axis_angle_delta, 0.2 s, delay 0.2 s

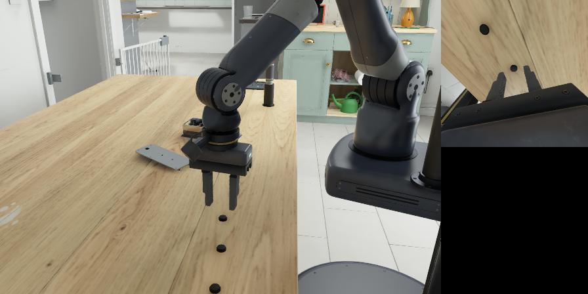R 308 412 44, 0 0 -100, 99 15 0, 39. Base. Camera -5 991 429, 44 -81 -38, -88 -47 0

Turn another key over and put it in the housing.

position: -0.1 0.2 -1.5; rotation: 0.18 -0.58 -0.79 0.7; gripper: 3.3
